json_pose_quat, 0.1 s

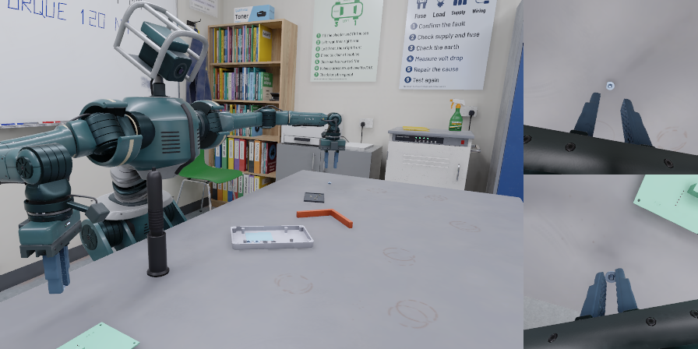R 296 -524 60, 0 1 -100, 56 -83 0, 14. L 394 684 86, 0 0 -100, 86 51 0, 30. Base. Camera 856 -839 379, -46 86 -22, 88 48 2
{"right": {"position": [0.296, -0.524, 0.060], "rotation": [0.003, -0.956, -0.293, -0.001], "gripper": 0.014}, "left": {"position": [0.394, 0.684, 0.086], "rotation": [0.000, 0.496, 0.869, 0.002], "gripper": 0.030}, "base": [0.000, 0.000, 0.000]}

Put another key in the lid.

{"right": {"position": [0.323, -0.493, 0.072], "rotation": [0.003, -0.908, -0.419, -0.001], "gripper": 0.000}, "left": {"position": [0.395, 0.684, 0.086]}}
